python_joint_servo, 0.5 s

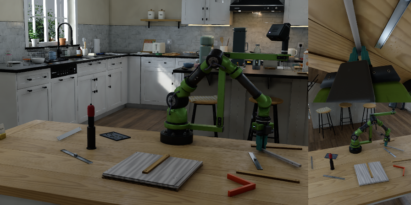R joints -61 40 32 103 -42 53 51, 33 426 780, 0 -1 -100, 67 -75 1, 14. Camera 1947 514 1327, -93 -31 -18, -31 95 2
arm.servo_j([-1.071, 0.697, 0.554, 1.794, -0.734, 0.928, 0.892])
arm.gripper.move(0.014)

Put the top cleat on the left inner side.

arm.servo_j([-0.905, 0.573, 0.677, 1.825, -0.781, 1.180, 0.807])
arm.gripper.move(0.000)
